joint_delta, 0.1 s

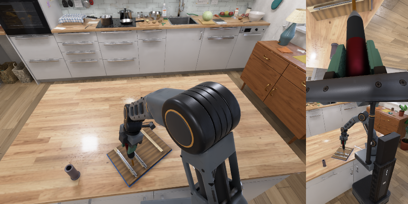R joints -30 21 116 21 47 68, 378 243 239, -16 21 -96, -80 -60 0, 35. Torso joints 555. Base. Camera 23 161 829, 73 -5 -68, -7 -100 0

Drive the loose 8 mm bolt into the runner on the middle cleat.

R550496509493508455465 B500500500
